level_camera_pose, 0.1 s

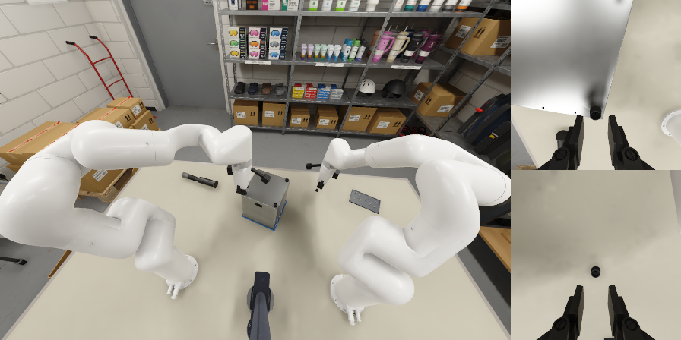R 365 734 590, -1 100 0, 52 1 86, 30. L -50 572 438, -1 100 0, -25 0 -97, 30. Camera 1568, 0 73 68, 100 0 0
R591683397499600500552501586030 L488643360499600500475500403030

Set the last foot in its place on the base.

L488640360
